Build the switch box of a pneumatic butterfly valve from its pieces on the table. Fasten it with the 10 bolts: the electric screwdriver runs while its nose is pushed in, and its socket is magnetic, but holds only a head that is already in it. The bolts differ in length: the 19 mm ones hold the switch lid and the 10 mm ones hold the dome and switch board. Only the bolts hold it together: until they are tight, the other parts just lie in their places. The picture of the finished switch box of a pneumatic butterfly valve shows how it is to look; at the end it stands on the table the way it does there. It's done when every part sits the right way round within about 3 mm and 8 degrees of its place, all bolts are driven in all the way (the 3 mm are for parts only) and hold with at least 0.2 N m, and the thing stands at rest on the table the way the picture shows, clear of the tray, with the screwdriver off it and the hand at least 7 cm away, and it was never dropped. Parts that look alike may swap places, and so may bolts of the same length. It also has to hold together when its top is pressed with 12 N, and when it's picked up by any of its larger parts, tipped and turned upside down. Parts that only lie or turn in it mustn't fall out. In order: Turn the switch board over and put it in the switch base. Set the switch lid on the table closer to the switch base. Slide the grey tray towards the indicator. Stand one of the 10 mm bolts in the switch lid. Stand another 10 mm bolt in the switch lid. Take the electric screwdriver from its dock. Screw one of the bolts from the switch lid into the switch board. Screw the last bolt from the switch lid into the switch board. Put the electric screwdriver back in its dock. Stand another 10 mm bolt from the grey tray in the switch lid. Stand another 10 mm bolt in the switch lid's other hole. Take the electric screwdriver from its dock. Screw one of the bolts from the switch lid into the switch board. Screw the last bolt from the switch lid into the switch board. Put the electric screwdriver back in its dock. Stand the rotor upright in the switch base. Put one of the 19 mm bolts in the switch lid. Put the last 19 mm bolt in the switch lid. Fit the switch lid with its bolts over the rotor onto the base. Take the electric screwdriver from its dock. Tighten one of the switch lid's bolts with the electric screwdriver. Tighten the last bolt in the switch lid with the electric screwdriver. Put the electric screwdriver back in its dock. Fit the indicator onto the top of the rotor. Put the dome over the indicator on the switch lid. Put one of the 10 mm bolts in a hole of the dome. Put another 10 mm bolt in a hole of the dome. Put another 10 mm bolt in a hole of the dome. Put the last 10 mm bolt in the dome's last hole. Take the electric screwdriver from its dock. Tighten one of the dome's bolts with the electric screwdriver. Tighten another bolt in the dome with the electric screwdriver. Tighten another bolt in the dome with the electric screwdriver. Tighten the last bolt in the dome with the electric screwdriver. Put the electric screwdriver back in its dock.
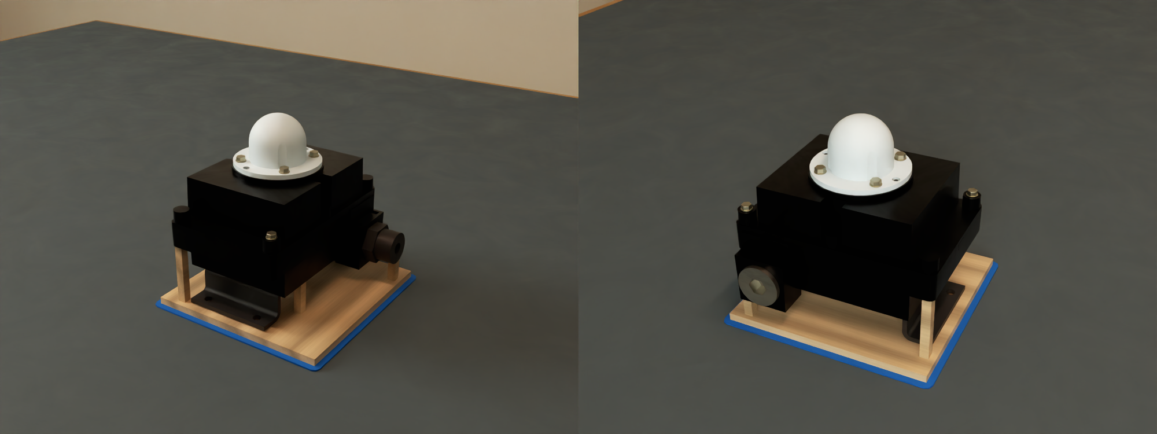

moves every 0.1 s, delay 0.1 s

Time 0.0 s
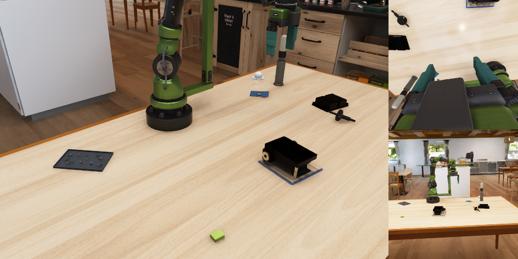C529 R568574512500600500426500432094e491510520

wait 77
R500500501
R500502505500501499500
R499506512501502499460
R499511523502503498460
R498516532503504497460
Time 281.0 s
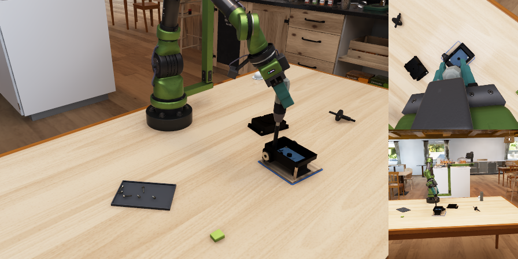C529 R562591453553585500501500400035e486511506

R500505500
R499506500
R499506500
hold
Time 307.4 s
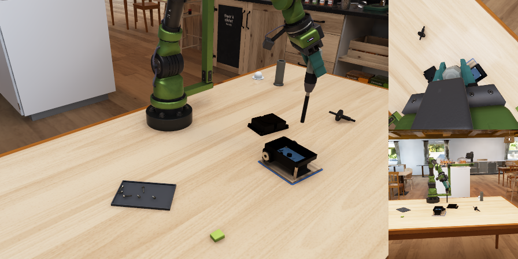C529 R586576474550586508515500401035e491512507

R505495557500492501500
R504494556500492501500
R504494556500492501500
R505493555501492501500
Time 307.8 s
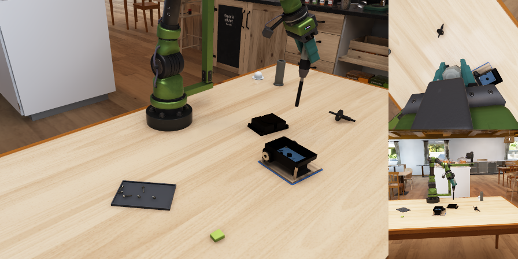C529 R588574498547587513526499404035e488510514

R505493555500492500500
R505493556500492500500
R505494556500491500500
R506495555501491500500
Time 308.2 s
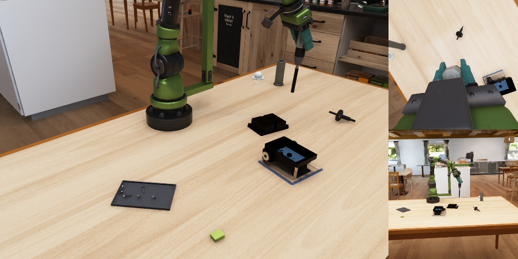C529 R590571522545587518538500407035e487510517

R506495554501492500500
R505496553501492500500
R505496554500492500500
R506496555500492500500
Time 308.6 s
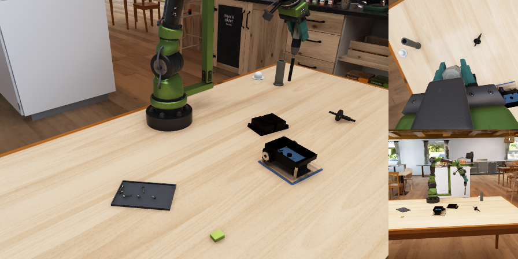C529 R592570546542587524549501413035e492511518

R506495556501492499500
R506495555501492499500
R506496555501492499500
R506496555501492499500
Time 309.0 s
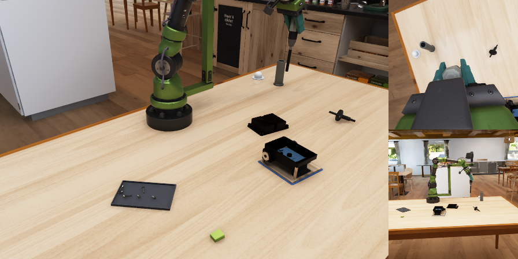C529 R595568570539587529559500419035e502513519

R506497555501492499500
R506498556501492499500
R505498555502492499500
R505498554502492498500e528521524
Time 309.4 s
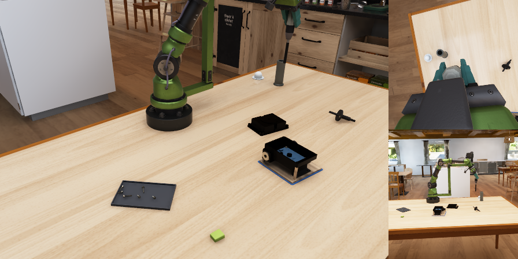C529 R597567594536586535568501427035e514519526

R505501549501493498500e528524521
R504507540501494499500
R504514528501496499500e519519510
R502520515501497499500
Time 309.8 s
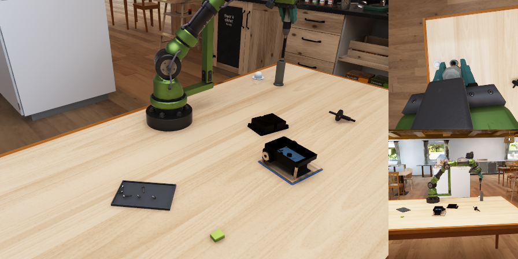C529 R599569615534585540575501434035e526529536

R501527506e512510492
R500533503
R500537501
R499536501
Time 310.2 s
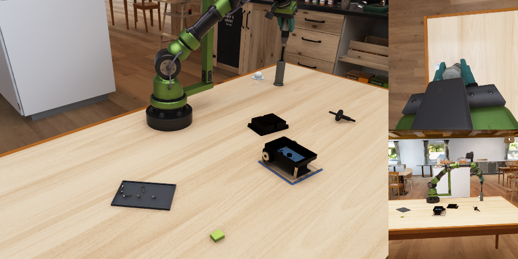C529 R599580620534585541577500436035e531534535

R499532500
R499525500
R500518499
R500510500
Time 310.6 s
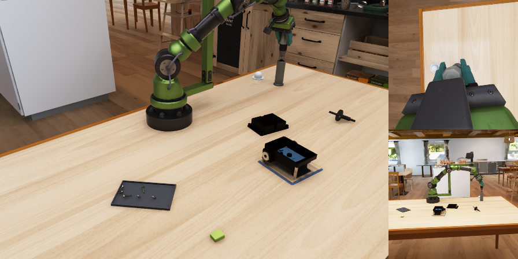C529 R599594620534585541577501436035e533536534

R501504500
hold
hold
hold
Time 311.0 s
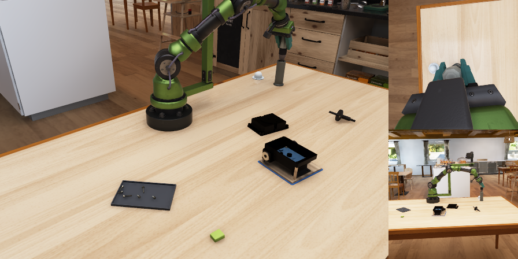C529 R599597620533585541577501436035e534537534

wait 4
R499501500
R499503499
R499504499
R499505499
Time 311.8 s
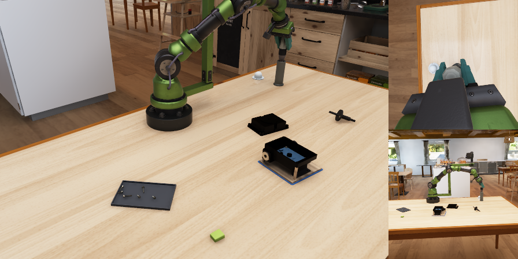C529 R599598620534585541577501436035e534537534

R500505500
R500503500
R500501500
R500501500500500500517
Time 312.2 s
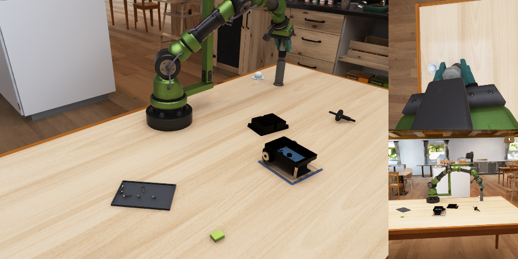C529 R599600620534585541577500436035e535537534

hold
R500500500
hold
hold
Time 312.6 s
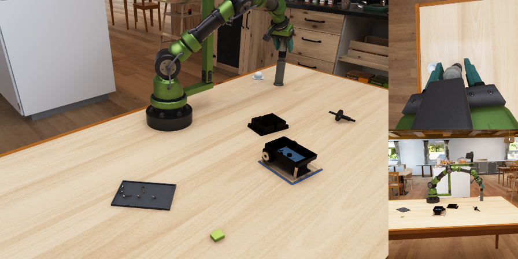C529 R599600620534585542577500437052e535537534

hold
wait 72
R500497500
R500492500e500500498
R501482500
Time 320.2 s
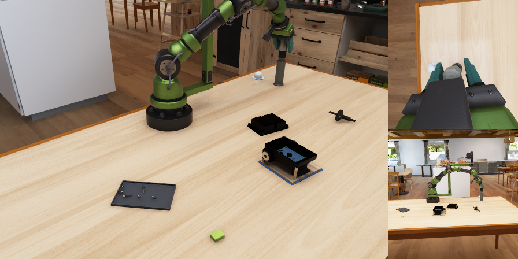C529 R599600620533585541577501436052e535537534

R501473500
R500466499
R500462497500501500500
R505464490499502501500
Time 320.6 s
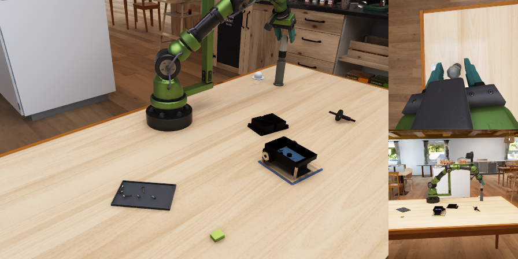C529 R599588620534585541577501436052e533535534

R510471482499504501478
R516484471499507502500
R521495462499510502500
R524504455499512503500
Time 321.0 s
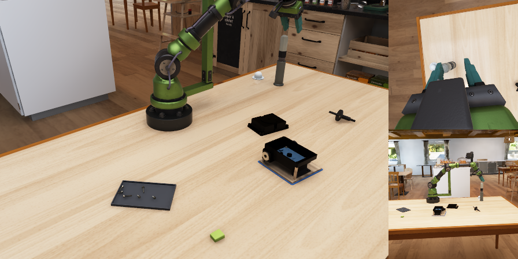C529 R605577610535586537572501430051e531533533

R525510454499512503500
R525515453498512502500e506504482
R525518453498512502500
R524520453499512501500
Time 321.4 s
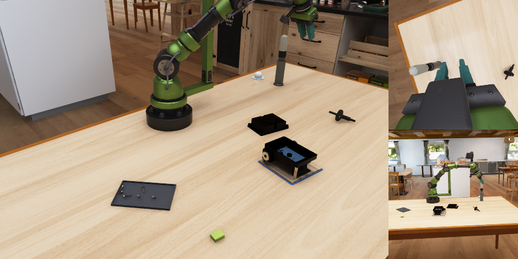C529 R615582590538588529558502418030e532533526

R524522454499512501500
R523525455499511501500
R523527456499511501500
R523528457499511501500
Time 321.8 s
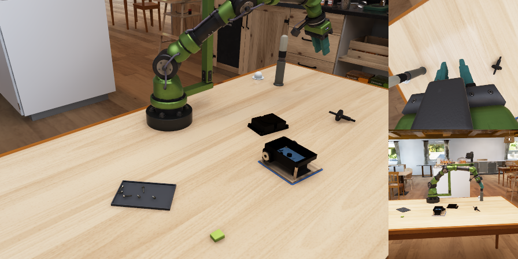C529 R626592570541589521543502410030e535536519

R524529458499511500500
R524529459499511500500
R522530459499511500500
R521531461500510499500
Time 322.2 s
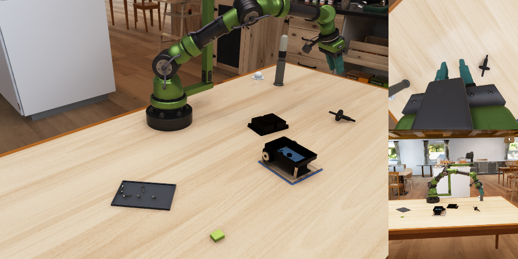C529 R636604553543589513528501404030e540542515

R520532463500510499500
R520534464499510499500
R520536464499510499500
R518537466500509499500e512530491
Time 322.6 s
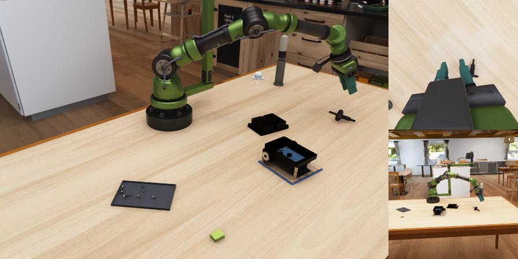C529 R645619537545589506513500401030e545551512

R515535470500508499500
R512531477500506499500
R509526485500504499500
R505519491
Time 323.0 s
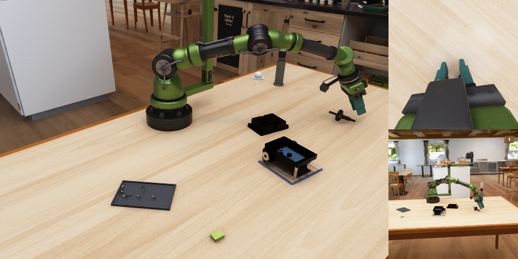C529 R651633525546589502503500400030e550564510

R502511497
hold
R500501500
hold
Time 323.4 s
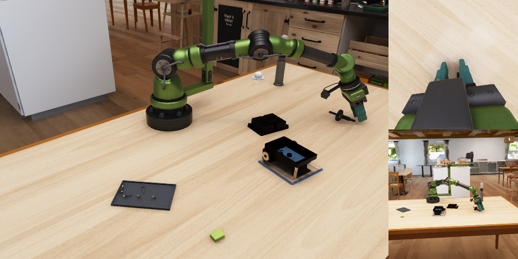C529 R652638523547588501502500400030e551568510

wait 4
R500501501
R499502501
R499503500
R500503499
R500503500
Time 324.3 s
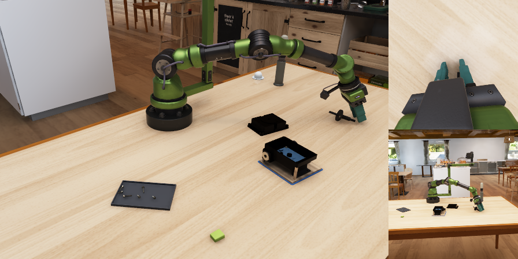C529 R652638524547588501502500400030e551568510

R500502500
hold
hold
hold
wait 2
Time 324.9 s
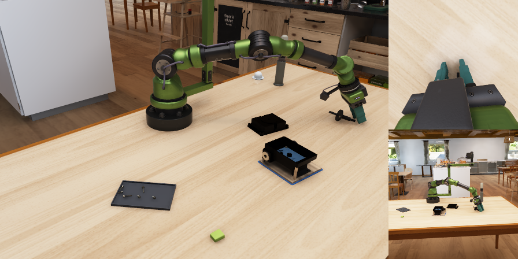C529 R652639523547588501502500400030e551568510

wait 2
R499500500
R498500501
R496500500
R494500500
R493500499
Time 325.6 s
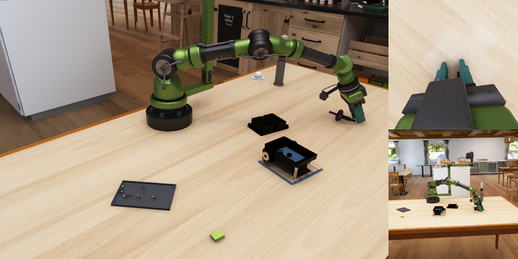C529 R651639524547588501502500400030e550567509

R491500500
R489500500
R486500500
R485500499
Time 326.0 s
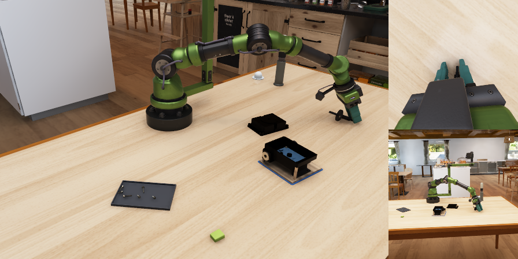C529 R647639524547588501502500400030e549562507

R485500499
R485500500
R484501500
R485501499
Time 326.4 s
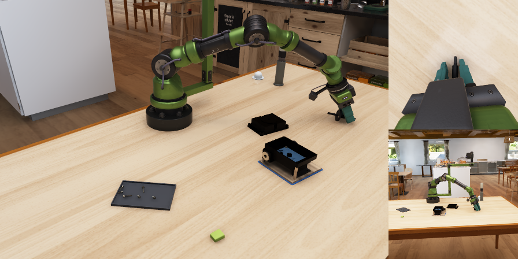C529 R641639523547588501502501400030e545555505

R485501500
R485500501
R485500501
R485501500
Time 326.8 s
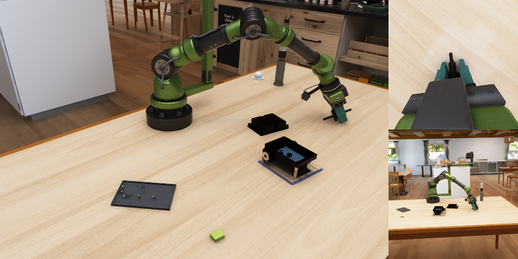C529 R634639523547588501502501400030e542550504

R484502500
R485500500499501500500
R486501500
R489501500
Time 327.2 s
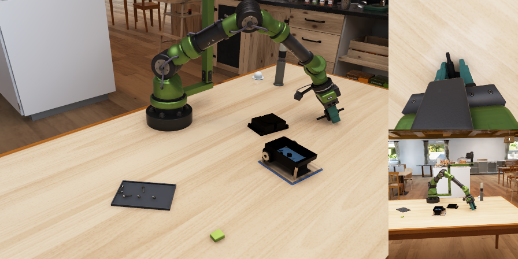C529 R628639523547588501501500400030e539544504

R492501499
R494501500
hold
hold
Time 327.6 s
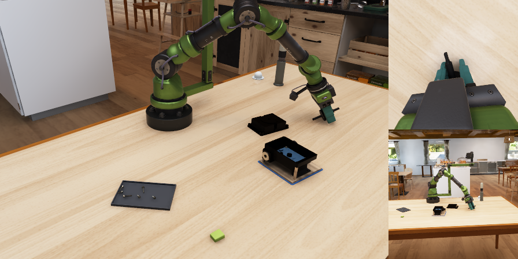C529 R624639523547588500501500400030e537542505

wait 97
R500500500
R501498500
R502494500
R503488500
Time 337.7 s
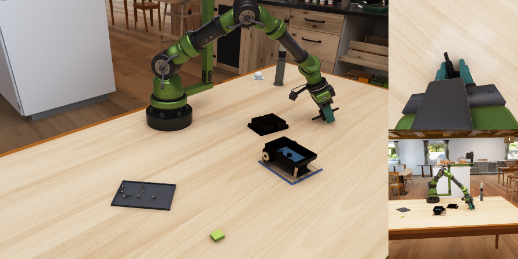C529 R624639523547588500501500400030e537542505

R503483500e495496493
R502479500500500501500
R500480500501501503500
R496484500501502506505
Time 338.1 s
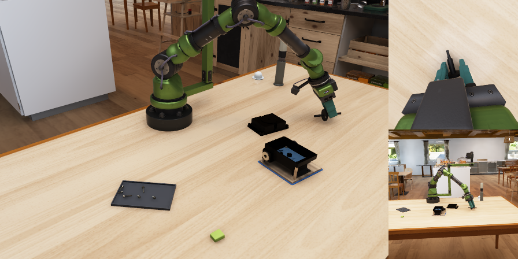C529 R625633523546589500501500400030e535540503

R492492499501503509500
R489499499502504513500
R487505499502505515500
R487507500502506516505
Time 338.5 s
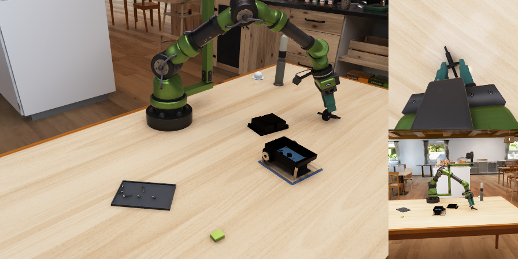C529 R622628523534594500496502400030e535540502

R487508500502506517497
R487508500501505516500
R488508499500505513500
R491507500500504510500
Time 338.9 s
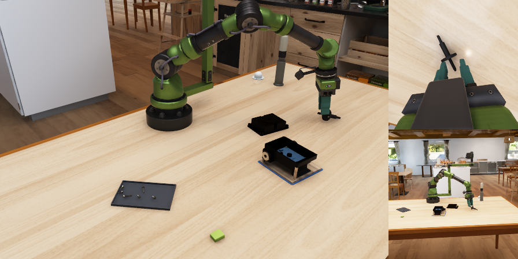C529 R616632522511599500487502401032e540546503

R494506499500502507500
R497505499500501504500
R499503500
hold
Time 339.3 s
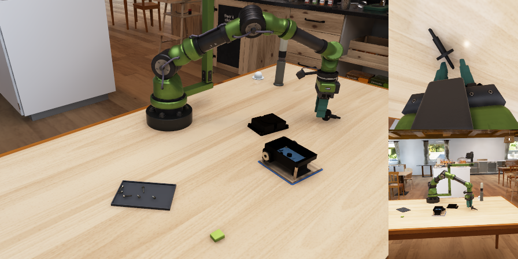C529 R613634522500600500483500401032e542549505

hold
hold
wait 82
R500497500
R501493500500499500500
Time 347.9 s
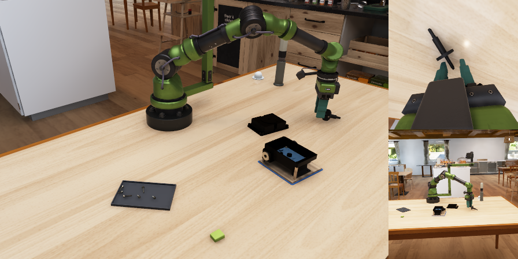C529 R613634522500600500483500401032e542550505

R503484500500498500500
R506475501500496500500
R511469503500493500500
R516468505500489500500
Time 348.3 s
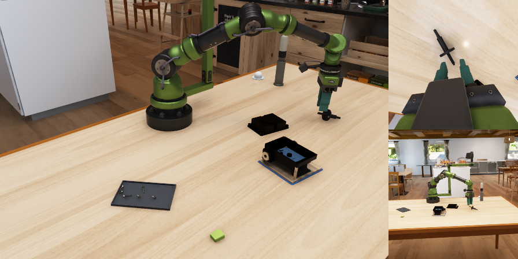C529 R615626522500600500488500401032e542548506

R519478506500487501500
R520493505500486501500
R519512504500486500500
R517527503500487500500
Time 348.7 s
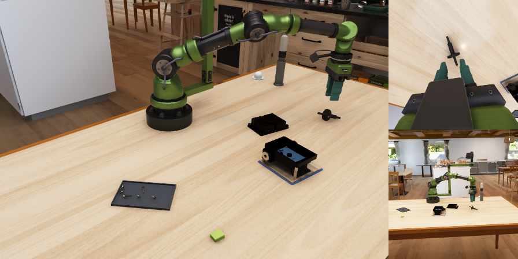C529 R623619525499600500507500400032e546554512

R512533502500490500500
R508531502500494500500
R506523501500497499500
R503514501
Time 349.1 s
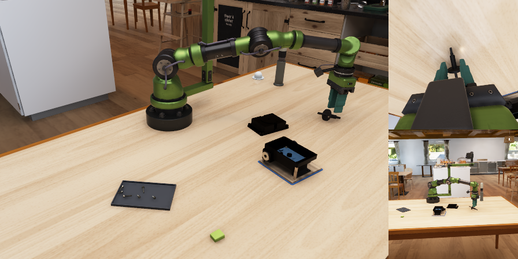C529 R628632526498600500520500402032e551567517

R501506500
hold
hold
hold
hold
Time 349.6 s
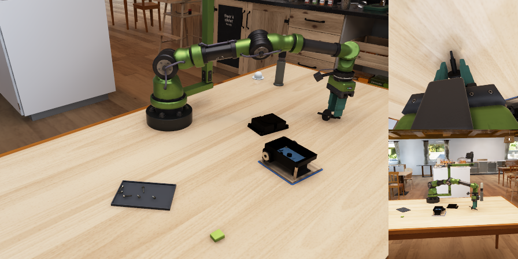C529 R628635526499600500520500402032e552569517

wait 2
R500501500
R500503500
R500506500
R500509501
R499510501
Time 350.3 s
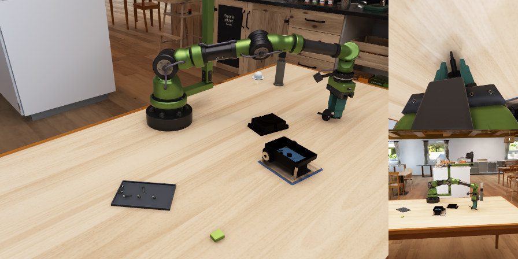C529 R628636526499600500520500402032e552570516

R499508501
R500504500
hold
hold
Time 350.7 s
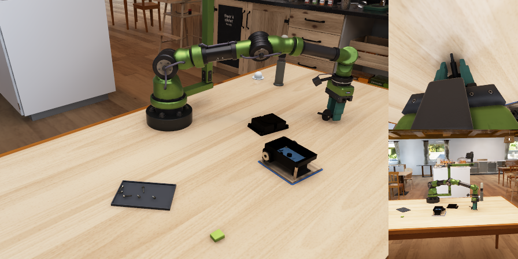C529 R628639526499600500520500402032e552571516

R500500500501500500468
hold
hold
R500500500
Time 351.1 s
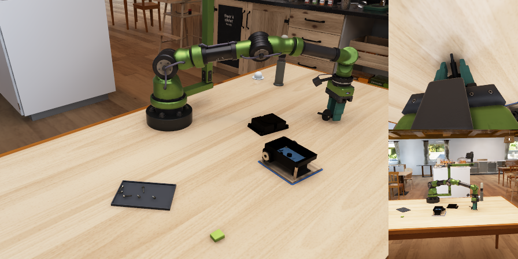C529 R628639526499600501520501402032e552571516

hold
hold
hold
hold
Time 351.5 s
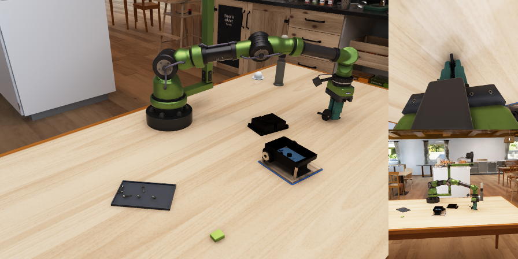C529 R628639526499600501520501402013e552571516

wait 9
R500498500
R500496499
R500492499
R499488500500501500500
R497486500500504500500
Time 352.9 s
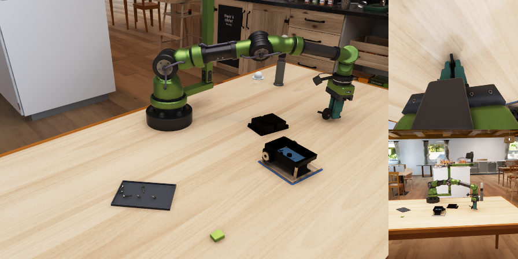C529 R628638526499600501520501402013e552570516

R496487498500508500500
R494490497500512500500
R491495496500515500500
R489498495500517500500e493483486
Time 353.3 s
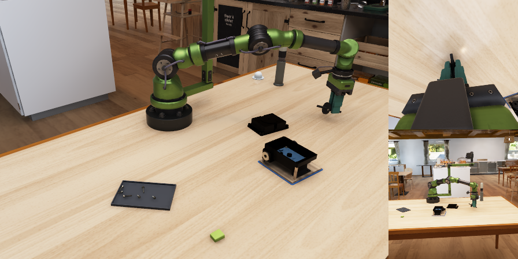C529 R626632525500600501509501400013e550564514

R490499495500518500500
R490499494500518500500
R489500494501518500500
R489501495501519500500
